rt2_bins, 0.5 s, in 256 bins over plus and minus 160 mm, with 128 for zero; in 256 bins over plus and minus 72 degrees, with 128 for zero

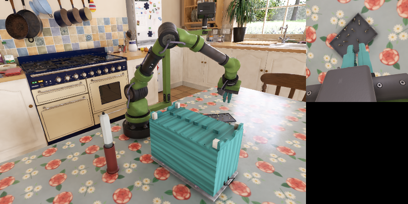R 238 391 134, -24 37 -90, 92 39 -8, 10. Camera 718 -415 500, -75 53 -39, 59 80 -5

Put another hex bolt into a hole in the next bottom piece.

0 106 178 78 150 130 127 230
